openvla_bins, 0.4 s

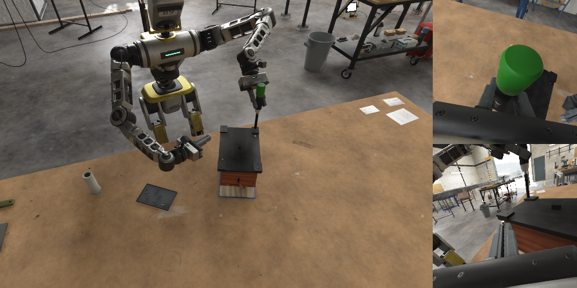R -38 -25 1107, 73 -44 53, 69 52 -51, 2. L 175 -161 1059, 25 96 -10, -95 22 -22, 29. Base. Camera 960, 0 -71 -71

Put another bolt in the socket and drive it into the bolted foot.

128 128 128 128 128 128 8 126 117 116 128 128 128 0 128 128 128
